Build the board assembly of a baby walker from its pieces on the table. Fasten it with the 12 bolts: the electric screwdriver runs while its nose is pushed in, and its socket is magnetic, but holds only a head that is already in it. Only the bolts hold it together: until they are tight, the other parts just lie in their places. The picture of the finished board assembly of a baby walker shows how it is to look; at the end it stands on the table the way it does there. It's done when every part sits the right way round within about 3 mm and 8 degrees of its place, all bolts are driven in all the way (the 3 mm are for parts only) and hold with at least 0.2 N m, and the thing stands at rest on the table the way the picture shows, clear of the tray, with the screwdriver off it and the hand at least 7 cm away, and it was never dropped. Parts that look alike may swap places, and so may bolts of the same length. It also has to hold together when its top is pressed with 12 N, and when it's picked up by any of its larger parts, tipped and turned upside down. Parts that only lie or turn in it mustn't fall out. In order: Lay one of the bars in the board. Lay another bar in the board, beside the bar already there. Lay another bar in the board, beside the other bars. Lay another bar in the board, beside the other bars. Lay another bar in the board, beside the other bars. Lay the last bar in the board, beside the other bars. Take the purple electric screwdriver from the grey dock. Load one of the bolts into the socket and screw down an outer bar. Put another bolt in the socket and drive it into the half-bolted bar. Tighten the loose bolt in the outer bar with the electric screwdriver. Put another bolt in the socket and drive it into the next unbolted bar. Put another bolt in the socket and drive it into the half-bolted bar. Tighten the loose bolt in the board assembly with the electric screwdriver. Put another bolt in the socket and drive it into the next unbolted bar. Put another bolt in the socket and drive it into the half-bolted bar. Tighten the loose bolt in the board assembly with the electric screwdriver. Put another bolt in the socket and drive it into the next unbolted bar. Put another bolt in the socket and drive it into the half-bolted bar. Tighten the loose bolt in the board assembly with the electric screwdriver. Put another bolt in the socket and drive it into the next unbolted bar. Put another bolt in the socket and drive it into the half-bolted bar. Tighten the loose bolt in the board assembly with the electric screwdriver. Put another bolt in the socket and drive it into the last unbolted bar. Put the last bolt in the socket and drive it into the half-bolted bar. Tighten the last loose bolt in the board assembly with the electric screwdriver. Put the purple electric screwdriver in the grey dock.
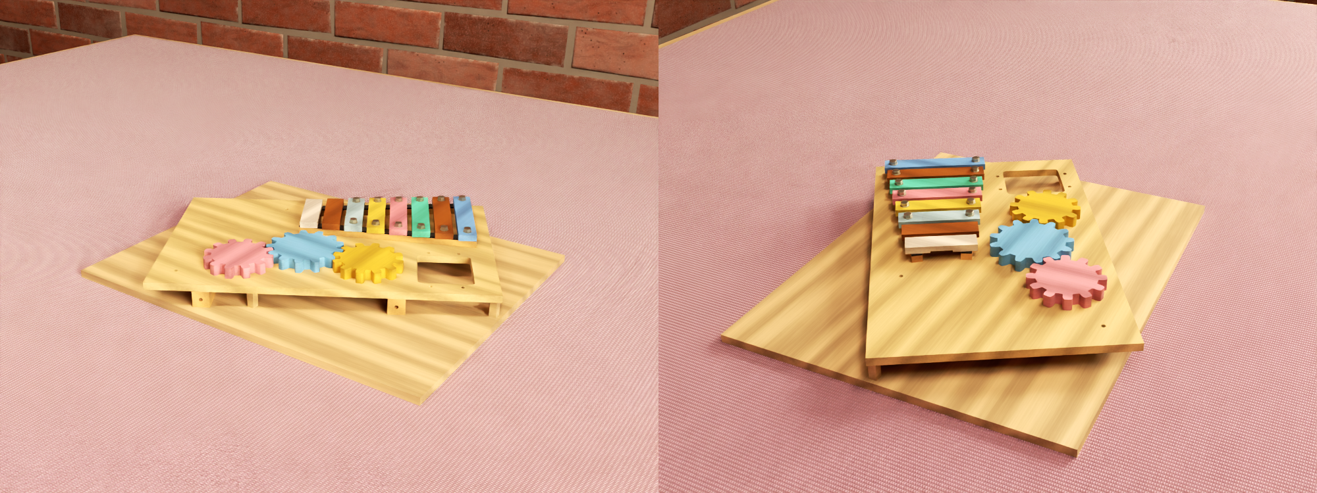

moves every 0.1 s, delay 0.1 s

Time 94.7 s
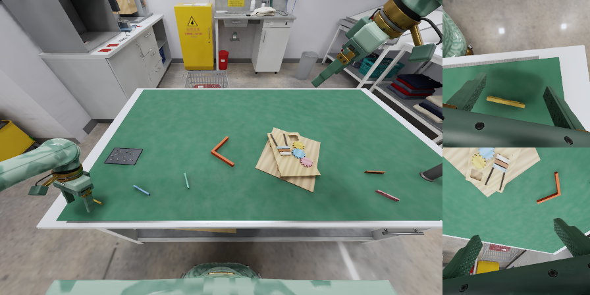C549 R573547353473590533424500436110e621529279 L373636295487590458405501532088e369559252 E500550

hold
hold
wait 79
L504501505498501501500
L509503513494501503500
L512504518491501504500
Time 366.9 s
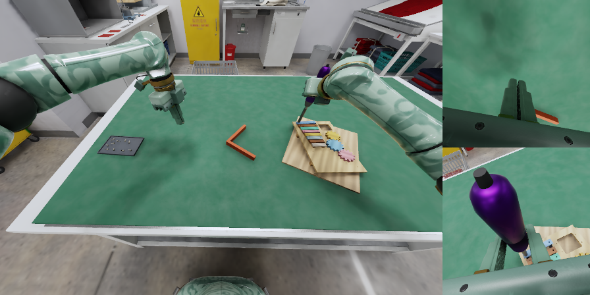C549 R585573376520561576597499475031e615560278 L464587352515599493541500591002e412531298 E500550

hold
hold
hold
hold
R500502499499499501500
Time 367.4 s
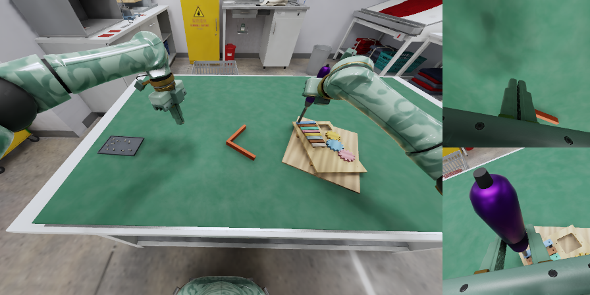C549 R585573376520561576597499475031e615560278 L464587352515599493541500591002e412531298 E500550

R500501499499497501500
R500496500499496500500
R499486500
R499480500
R499483499500500500500
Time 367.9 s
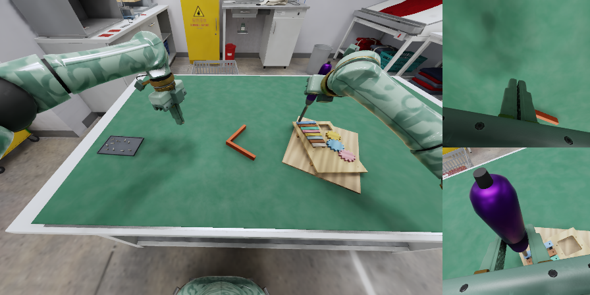C549 R584569376517562576598499479031e615557278 L464587352515599493541500591002e412531298 E500550

hold
hold
R500499499
hold
hold
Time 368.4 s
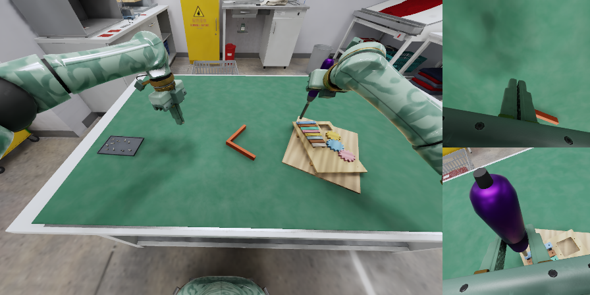C549 R584567376517563576598499479031e615557279 L464587352515599493541500591002e412531298 E500550

L500500499
R500498499
R496490497500501502500
R491479495499503504500
R478473490496506509500
R465474483494510514500
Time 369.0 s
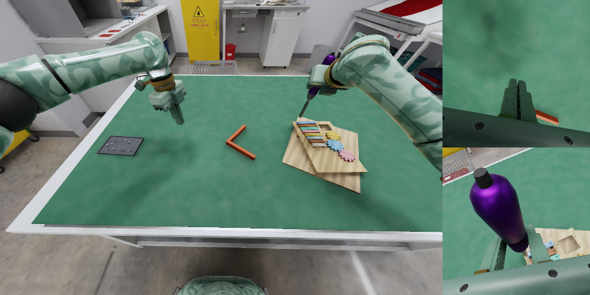C549 R582562375516565575597504476031e612554282 L464587352515599493541500591002e412531298 E500550

R457478478494512517500
R454482476494513518500
R451486473495513519500
R450490471496513520500
R450494472498514521500
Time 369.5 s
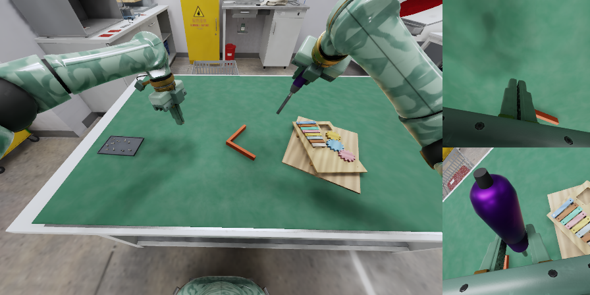C549 R557552362508576565583531454031e603546290 L464587352515599493541500591002e412531298 E500550

R449498474499514521500
R450503474501513521500
R452508475503513521500e484506507
R453513476504513520500
R454517477505512519500
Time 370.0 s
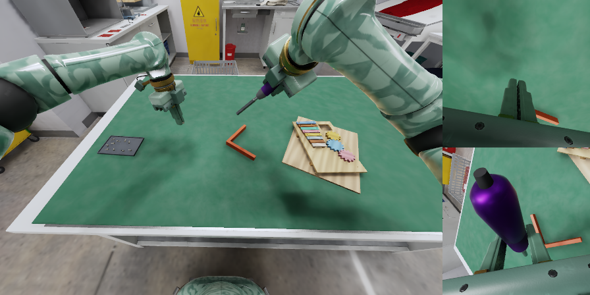C549 R531555349494575566550560437031e595547295 L464588353515599493541500591002e412531298 E500550

R456522478507511517500
R458525480508511516500
R460526484507510514500
R463525488506508512500
R468521495504505508500
